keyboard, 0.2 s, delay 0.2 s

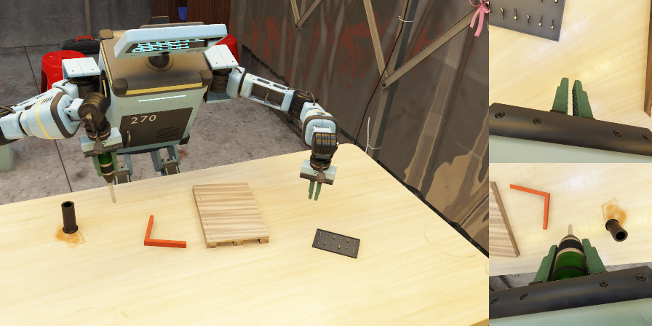R -330 903 1327, 11 99 6, -90 13 -42, 38. L 326 1049 1473, 0 100 0, -96 0 29, 9. Base. Camera 1150, 5 54 84, 100 -9 0

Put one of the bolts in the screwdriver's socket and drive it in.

R> d44 f4 s4 i1 l2 x37
